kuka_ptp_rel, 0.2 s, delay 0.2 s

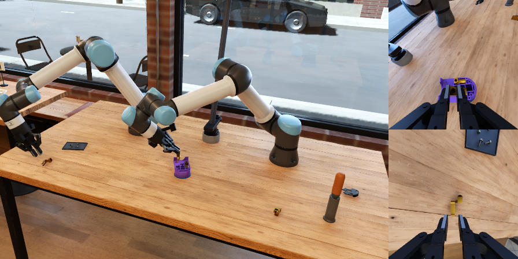R joints -44 34 85 95 79 -67, 600 -691 833, -15 40 -90, -32 84 43, 20. L joints 43 45 59 57 95 157, 410 -52 897, -47 56 -68, 86 45 -23, 12. Camera 1699 484 1664, -85 -30 -43, -35 94 4

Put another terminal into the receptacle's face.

L: PTP_REL {A1 -0.01, A2 -0.03, A3 0.10, A4 0.07, A5 0.00, A6 0.00}
L: GRIP(7.1)
